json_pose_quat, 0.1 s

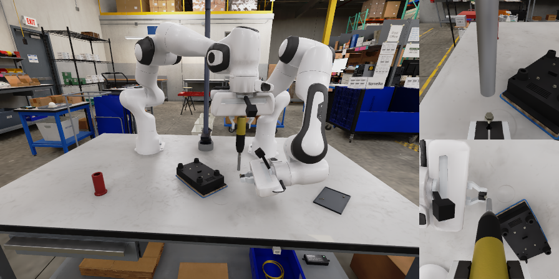R 547 161 316, 0 0 -100, 17 -99 0, 30. L 548 182 116, -1 -99 -16, -100 1 0, 2. Camera 1169 94 487, -94 -6 -34, -6 100 1
{"right": {"position": [0.547, 0.161, 0.316], "rotation": [0.002, -0.996, -0.086, 0.000], "gripper": 0.030}, "left": {"position": [0.548, 0.182, 0.116], "rotation": [0.460, 0.536, -0.540, 0.457], "gripper": 0.002}}

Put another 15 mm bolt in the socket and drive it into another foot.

{"right": {"position": [0.547, 0.162, 0.317], "gripper": 0.001}, "left": {"position": [0.548, 0.173, 0.114], "rotation": [0.467, 0.530, -0.533, 0.465], "gripper": 0.000}}
